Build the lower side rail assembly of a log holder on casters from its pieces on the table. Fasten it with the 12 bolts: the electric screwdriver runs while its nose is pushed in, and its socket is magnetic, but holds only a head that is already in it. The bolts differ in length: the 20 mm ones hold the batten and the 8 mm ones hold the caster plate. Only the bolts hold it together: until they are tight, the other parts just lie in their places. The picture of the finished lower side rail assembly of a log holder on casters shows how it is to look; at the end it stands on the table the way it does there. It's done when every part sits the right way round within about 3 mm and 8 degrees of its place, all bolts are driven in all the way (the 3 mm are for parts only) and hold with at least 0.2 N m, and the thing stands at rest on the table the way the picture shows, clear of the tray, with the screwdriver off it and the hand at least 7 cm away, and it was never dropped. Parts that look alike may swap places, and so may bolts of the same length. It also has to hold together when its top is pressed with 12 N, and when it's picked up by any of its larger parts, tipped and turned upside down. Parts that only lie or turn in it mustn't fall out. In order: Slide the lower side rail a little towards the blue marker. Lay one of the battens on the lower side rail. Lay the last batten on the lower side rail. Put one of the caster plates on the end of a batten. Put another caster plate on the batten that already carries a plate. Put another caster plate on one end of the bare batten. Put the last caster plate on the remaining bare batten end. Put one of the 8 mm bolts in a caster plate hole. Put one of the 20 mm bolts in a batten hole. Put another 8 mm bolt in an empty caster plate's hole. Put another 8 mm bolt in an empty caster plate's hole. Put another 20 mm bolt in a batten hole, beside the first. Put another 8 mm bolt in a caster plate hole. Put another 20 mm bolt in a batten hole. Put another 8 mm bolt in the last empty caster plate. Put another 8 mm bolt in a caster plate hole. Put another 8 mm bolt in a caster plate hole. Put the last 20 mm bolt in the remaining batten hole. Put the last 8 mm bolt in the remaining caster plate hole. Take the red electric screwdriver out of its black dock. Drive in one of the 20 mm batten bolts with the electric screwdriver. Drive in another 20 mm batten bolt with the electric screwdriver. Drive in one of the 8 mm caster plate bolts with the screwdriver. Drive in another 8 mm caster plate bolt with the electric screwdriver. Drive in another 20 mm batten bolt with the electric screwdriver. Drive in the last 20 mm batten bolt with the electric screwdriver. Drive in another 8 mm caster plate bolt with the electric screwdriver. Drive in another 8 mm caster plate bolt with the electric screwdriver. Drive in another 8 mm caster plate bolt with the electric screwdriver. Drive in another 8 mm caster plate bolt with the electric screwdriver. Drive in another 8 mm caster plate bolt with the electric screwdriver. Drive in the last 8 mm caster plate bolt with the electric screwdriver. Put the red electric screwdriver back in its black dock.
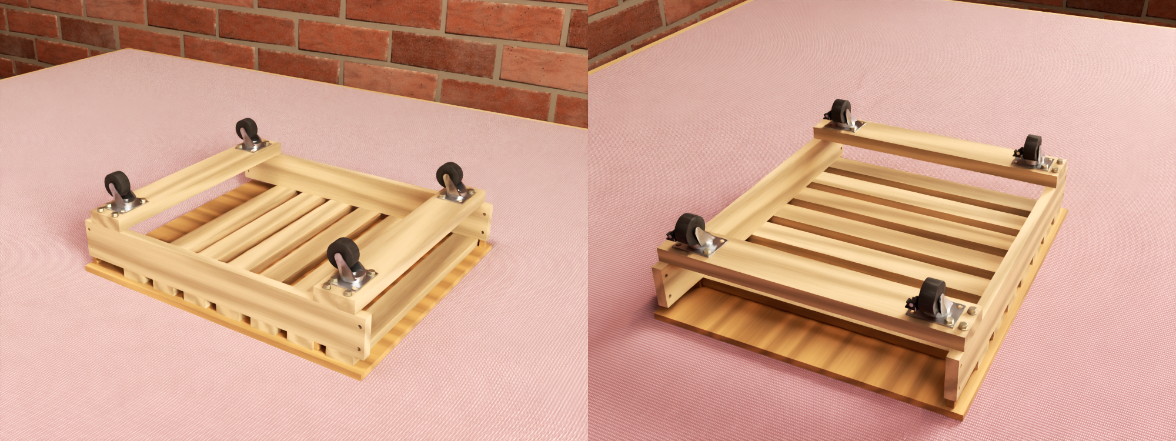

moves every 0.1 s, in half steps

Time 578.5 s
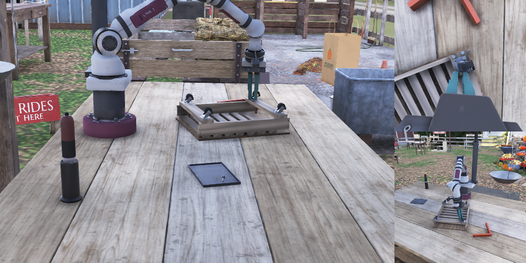C516 R554600703503598518599499486008

hold
hold
hold
hold
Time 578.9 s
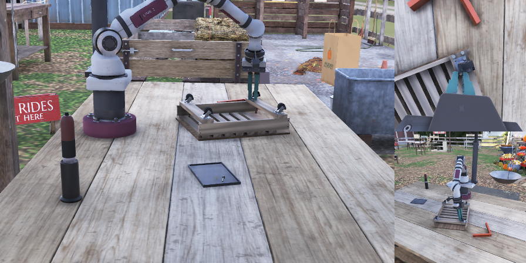C516 R554600703503598518599499486008

hold
hold
hold
hold
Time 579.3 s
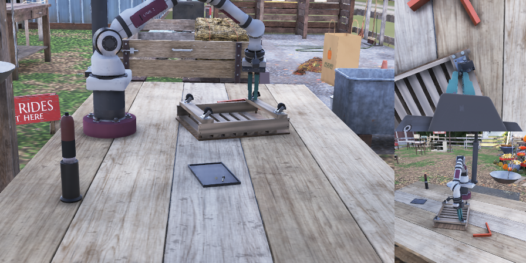C516 R554600703503598518599499486008

hold
hold
hold
hold
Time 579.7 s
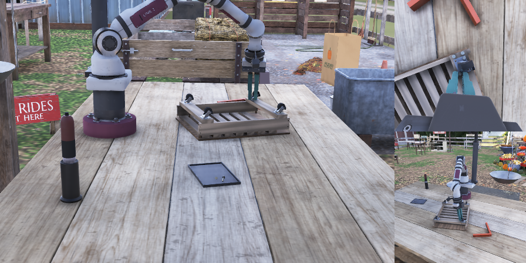C516 R554600703503598518599499486008

hold
hold
hold
hold
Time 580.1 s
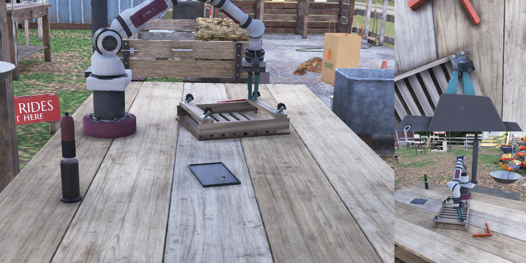C516 R554600703503598518599499486008

hold
hold
hold
hold
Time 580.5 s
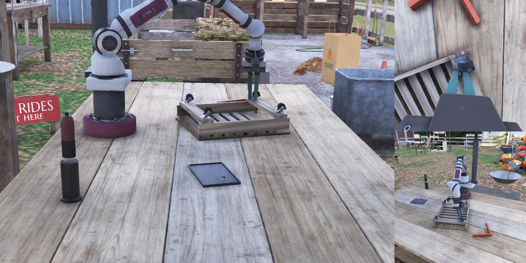C516 R554600703503598518599499486008

hold
hold
hold
hold
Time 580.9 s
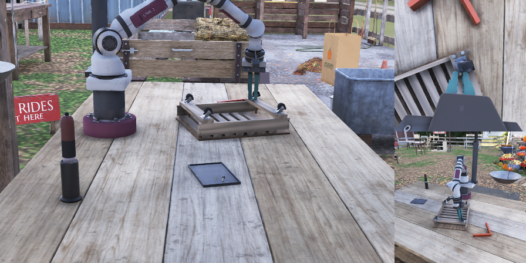C516 R554600703503598518599499486008

hold
hold
hold
hold
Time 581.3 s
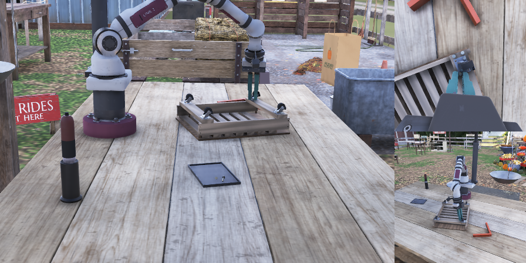C516 R554600703503598518599499486008

hold
hold
hold
hold
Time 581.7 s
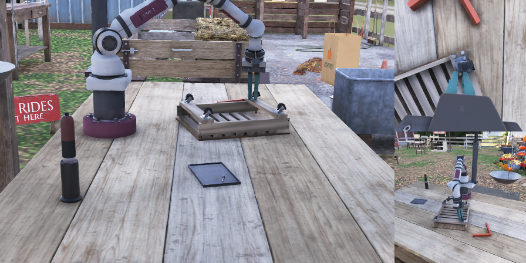C516 R554600703503598518599499486008

hold
hold
hold
hold
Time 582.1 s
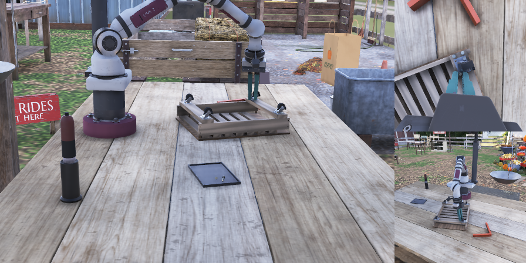C516 R554600703503598518599499486008

hold
R500490500
R499476497
R503466490500502500500
R504462482499504502520
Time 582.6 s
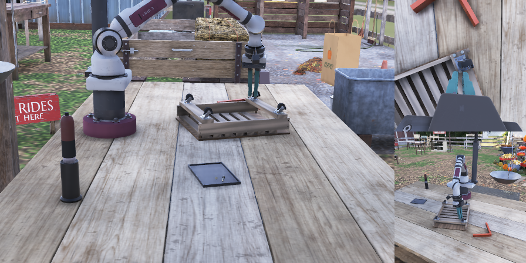C516 R554596702504598518599499485008

R514470462499510502500
R525482436497518501500
R530490417496526503500
R532494404496528503500
